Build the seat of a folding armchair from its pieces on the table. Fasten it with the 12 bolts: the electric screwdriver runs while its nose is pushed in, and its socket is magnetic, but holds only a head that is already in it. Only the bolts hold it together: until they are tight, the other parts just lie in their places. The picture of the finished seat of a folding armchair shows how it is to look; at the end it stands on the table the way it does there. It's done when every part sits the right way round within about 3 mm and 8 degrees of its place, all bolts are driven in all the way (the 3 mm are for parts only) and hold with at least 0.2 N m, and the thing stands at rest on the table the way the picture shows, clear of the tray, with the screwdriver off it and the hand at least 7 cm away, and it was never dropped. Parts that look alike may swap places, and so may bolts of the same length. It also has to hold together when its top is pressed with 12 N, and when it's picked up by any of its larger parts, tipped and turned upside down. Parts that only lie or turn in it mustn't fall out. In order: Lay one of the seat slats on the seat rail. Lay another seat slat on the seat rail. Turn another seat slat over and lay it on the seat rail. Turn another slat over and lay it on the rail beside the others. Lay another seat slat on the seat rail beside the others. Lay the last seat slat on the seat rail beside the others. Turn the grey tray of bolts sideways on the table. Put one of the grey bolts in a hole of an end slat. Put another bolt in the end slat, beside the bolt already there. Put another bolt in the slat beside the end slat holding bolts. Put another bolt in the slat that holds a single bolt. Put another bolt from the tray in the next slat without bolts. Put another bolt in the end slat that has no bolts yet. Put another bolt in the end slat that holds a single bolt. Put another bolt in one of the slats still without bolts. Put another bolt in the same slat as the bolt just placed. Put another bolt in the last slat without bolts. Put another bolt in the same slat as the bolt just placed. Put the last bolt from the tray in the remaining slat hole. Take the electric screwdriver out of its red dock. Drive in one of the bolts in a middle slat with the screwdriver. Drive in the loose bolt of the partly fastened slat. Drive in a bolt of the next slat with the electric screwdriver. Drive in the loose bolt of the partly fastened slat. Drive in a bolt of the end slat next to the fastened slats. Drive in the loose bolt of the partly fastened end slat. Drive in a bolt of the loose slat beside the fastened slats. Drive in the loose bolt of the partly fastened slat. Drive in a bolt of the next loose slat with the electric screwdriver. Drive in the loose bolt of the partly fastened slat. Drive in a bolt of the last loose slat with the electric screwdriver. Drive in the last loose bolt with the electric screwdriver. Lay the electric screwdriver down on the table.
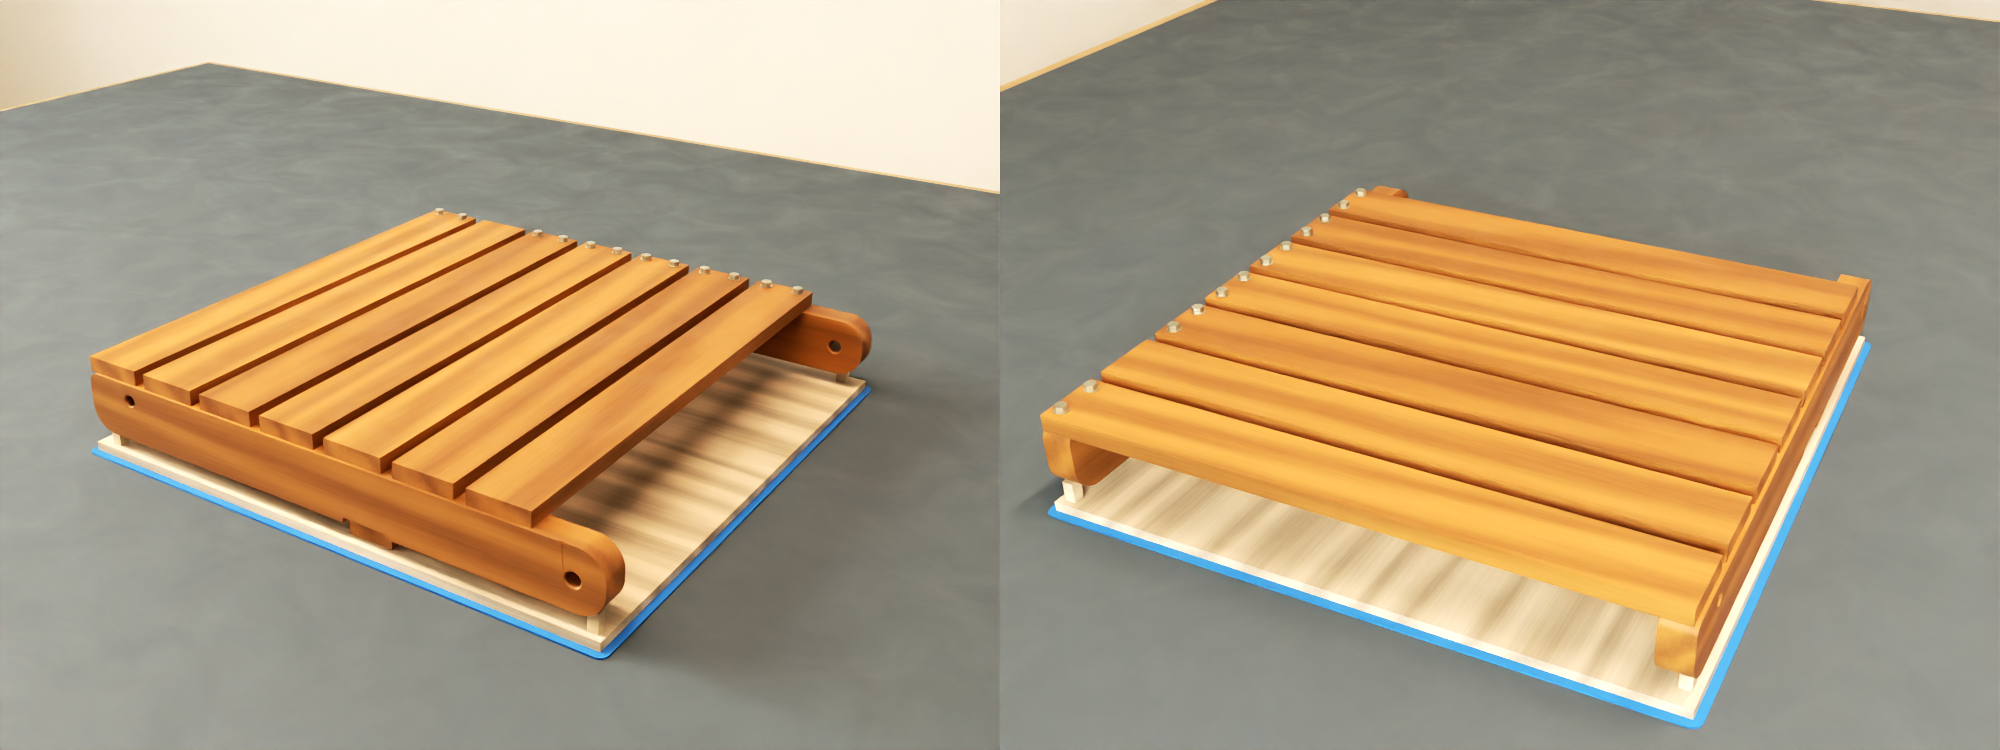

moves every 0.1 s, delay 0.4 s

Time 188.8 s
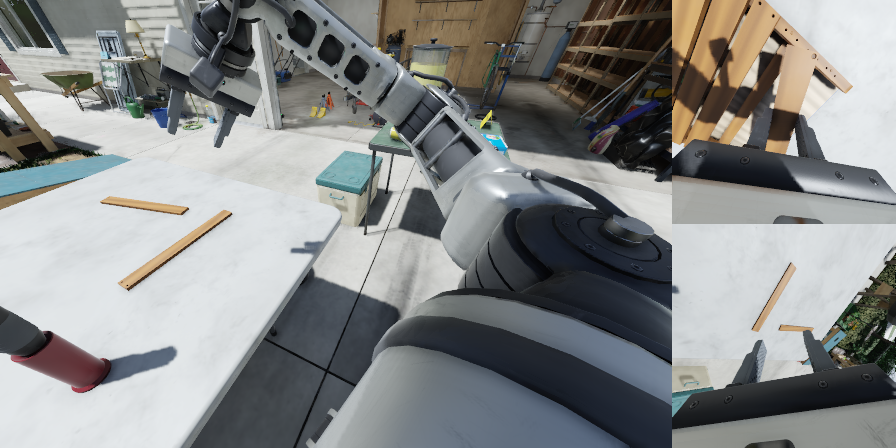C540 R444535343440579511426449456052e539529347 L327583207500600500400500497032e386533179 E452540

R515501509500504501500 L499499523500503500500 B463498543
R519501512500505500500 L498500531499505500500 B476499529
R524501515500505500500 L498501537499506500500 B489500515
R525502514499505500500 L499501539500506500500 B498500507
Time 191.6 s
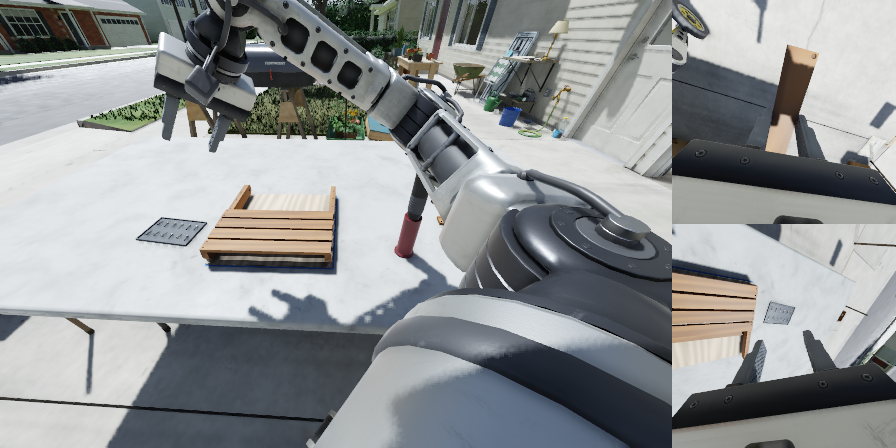C540 R443536343440579511426450455052e540530345 L328584205500600500400500496032e390534172 E452540

R517501508500504500500 L499500525500504500500 B504500516
R518500508500504500500 L500500527500504501500
R518500507500504500500 L500500526500504501500
R515500506500503500500 L500499521500503500500
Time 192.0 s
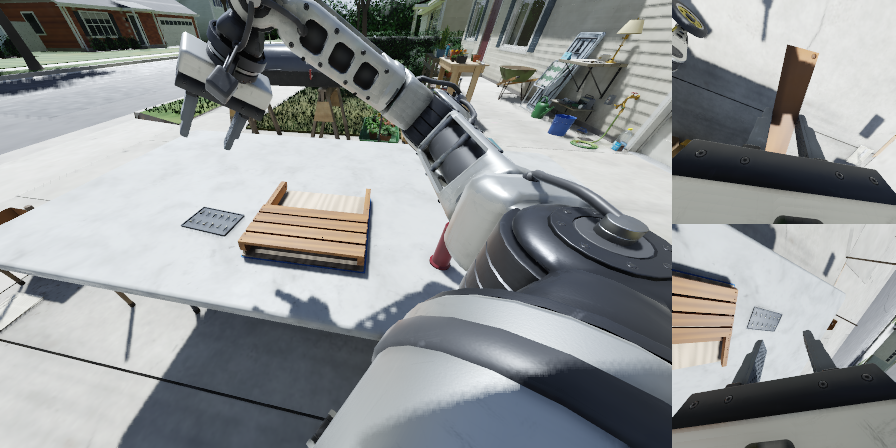C540 R449536346440579514424449458052e543531345 L327584214500600500400500501032e389534177 E452540

R509500504500502500500 L500499513500502500500
R503500502
R502500501 L500500501
L500500501
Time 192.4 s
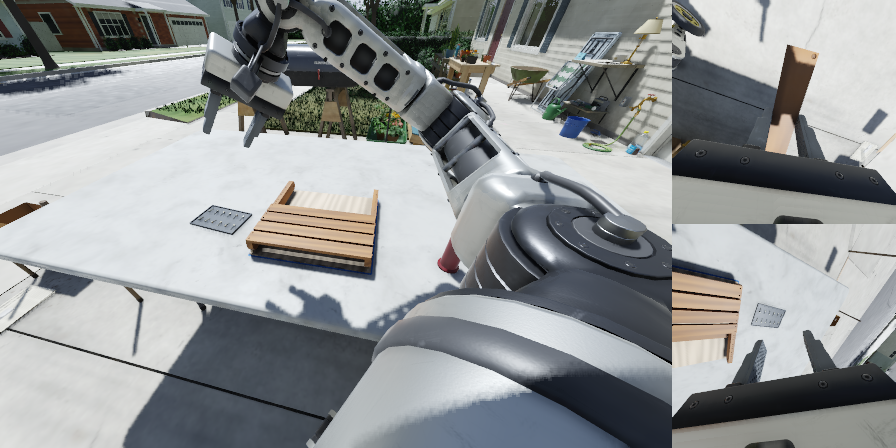C540 R456536349441579517422449463052e549531345 L327584225500600500400500507032e388533186 E452540

R500500500
hold
hold
hold
